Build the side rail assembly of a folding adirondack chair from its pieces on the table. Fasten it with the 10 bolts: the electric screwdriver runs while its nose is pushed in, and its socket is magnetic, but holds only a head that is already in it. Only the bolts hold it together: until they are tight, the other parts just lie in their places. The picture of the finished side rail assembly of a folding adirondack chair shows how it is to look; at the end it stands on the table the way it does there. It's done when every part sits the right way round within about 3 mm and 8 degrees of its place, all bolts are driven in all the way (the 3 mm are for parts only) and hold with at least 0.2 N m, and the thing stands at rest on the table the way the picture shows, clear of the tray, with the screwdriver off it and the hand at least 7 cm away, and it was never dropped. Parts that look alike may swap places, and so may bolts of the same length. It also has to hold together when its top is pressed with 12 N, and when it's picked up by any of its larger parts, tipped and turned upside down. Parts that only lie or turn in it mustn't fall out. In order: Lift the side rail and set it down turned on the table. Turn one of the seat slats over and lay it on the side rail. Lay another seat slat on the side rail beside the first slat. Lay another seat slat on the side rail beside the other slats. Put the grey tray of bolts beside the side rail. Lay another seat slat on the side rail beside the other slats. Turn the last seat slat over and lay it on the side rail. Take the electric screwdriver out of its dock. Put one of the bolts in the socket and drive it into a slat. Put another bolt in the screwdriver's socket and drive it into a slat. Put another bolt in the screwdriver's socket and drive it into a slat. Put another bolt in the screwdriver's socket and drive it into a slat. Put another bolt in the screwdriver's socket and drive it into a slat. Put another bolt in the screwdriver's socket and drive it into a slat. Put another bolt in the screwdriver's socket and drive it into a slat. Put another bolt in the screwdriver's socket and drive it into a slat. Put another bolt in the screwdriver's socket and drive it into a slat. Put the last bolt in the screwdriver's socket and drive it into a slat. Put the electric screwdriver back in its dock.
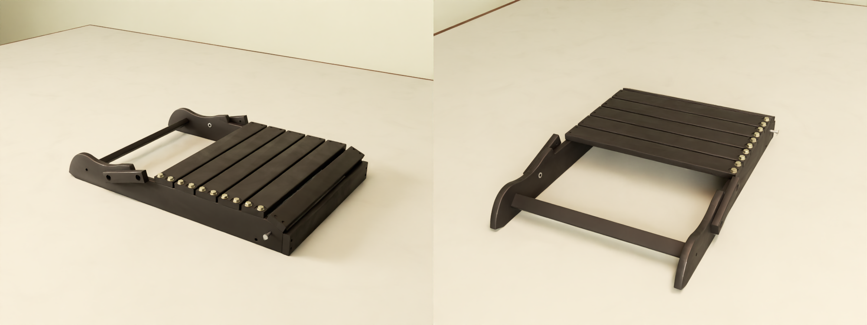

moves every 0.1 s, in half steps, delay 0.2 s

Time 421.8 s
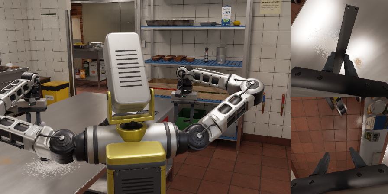C514 R539608561500600500402500520056e598567522 L378617553498600500401498486025e358583488

L531576505
L525560503
L519544504
L510528503
L504514502
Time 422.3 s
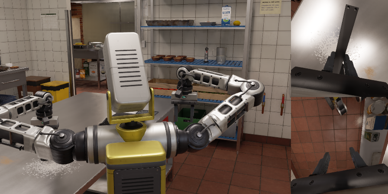C514 R539608561500600500402500520056e598567521 L387637554499600500401499485025e358587490

L502506500
hold
hold
hold
hold
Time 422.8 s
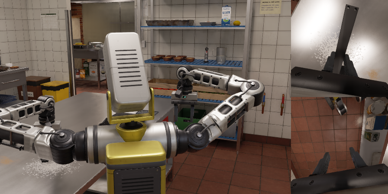C514 R539608561500600500402500520056e598567521 L388640555499600500401499486025e358587490

hold
B500500498
R504500498500502500500 L505498506500502500500 B500500490
R515500492500504500500 L514498517500504500500 B500500477
R529500485500508500500 L527500529500508500500 B500500462
R536500476500512500500 L538500536500512500500 B500500449
R537500472500512500500 L542500536500512500500e523480546 B500500438
R531500475500510500500 L539498530500510500500 B500500431
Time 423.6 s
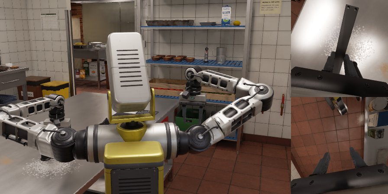C514 R553608552500600500406500535056e606571506 L403640569499600500400499501025e364586509

R524500479500508500500 L533498523500508500500 B500500427
R514500484500506500500 L524500514502506500500 B500500426
R507500489500504500500 L513500507502504500500 B500500428
R500500498 L500500500 B500500434
R495500509498498500500 L487500495500498500500 B500500442
